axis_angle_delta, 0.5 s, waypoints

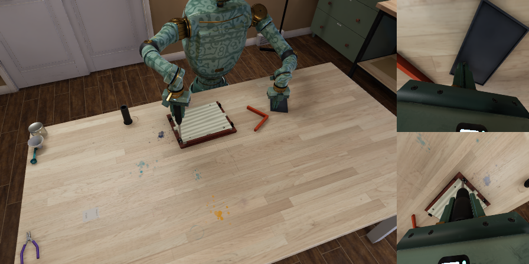R 628 -393 206, 0 0 -100, -50 -87 0, 33. L 555 179 15, 0 0 -100, 29 96 0, 2. Base. Camera 1466 -570 1030, -64 20 -74, 32 95 -1

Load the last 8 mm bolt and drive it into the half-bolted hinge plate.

right position: 0.0 0.0 0.1; rotation: 0.07 -0.21 0.98 0.4; gripper: 0.0
left position: 0.1 -0.1 0.6; gripper: 0.0
base: 0.0 0.0 0.0
